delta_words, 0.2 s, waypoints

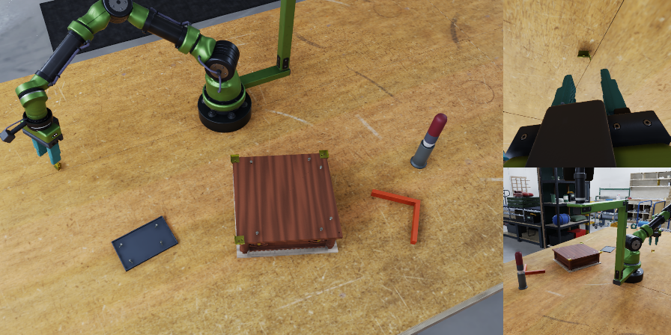R -557 1023 771, -13 99 -10, 85 6 -52, 40. Camera 1097, 1 81 58, 100 -1 0

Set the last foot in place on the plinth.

R left 3 down 23 away 7 tipnear 2 cw 8 tipright 2
